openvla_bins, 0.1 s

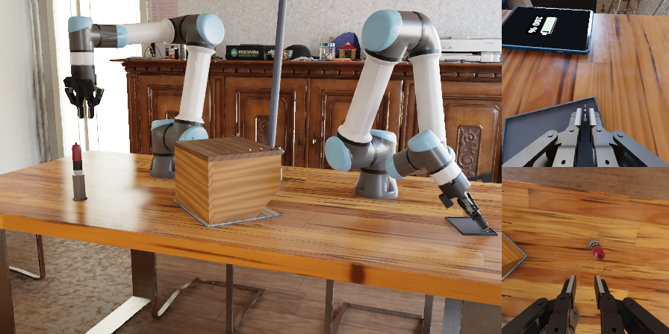R -542 -184 1677, 0 98 22, -97 -6 23, 27. L 643 152 1429, 59 81 1, -28 21 -94, 10. Camera 491, 0 -98 -22

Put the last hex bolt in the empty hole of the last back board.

128 128 128 128 128 128 81 128 129 128 128 128 128 30
